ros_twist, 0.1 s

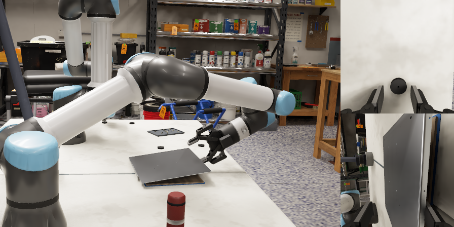R 532 15 70, -89 -8 -46, 45 4 -89, 70. L 208 763 40, 0 0 -100, 8 100 0, 40. Camera 232 -1391 485, 14 97 -19, 99 -13 4

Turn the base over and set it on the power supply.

right_twist: {linear: {x: 0.008, y: 0.000, z: -0.034}, angular: {x: 0.00, y: 0.00, z: 0.00}}
right_gripper: {position: 0.070}
left_twist: {linear: {x: 0.000, y: 0.000, z: 0.000}, angular: {x: 0.00, y: 0.00, z: 0.00}}
left_gripper: {position: 0.040}
